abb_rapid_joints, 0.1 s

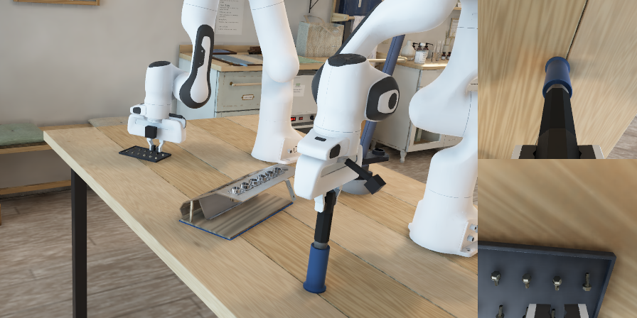R joints -31 19 9 152 -19 9 -42, 449 -491 32, 1 0 -100, -60 80 -1, 9. L joints -41 -5 37 147 5 37 -80, 505 392 192, 0 0 -100, 95 31 0, 28. Camera 1229 1119 595, -54 -78 -31, -83 55 8
T_ROB_R: MoveAbsJ [-31.4,19.4,8.9,151.9,-18.9,9.3,-41.7], vmax, fine, tool0;
T_ROB_R: g_MoveTo 9.2;
T_ROB_L: MoveAbsJ [-40.6,-4.9,36.8,146.8,4.9,37.3,-79.8], vmax, fine, tool0;
T_ROB_L: g_MoveTo 27.9;

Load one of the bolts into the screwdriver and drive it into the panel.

T_ROB_R: MoveAbsJ [-30.9,20.3,8.1,151.6,-19.5,8.6,-41.4], vmax, fine, tool0;
T_ROB_R: g_MoveTo 9.6;
T_ROB_L: MoveAbsJ [-40.6,-4.9,36.8,146.7,4.8,37.3,-79.8], vmax, fine, tool0;
T_ROB_L: g_MoveTo 0.0;
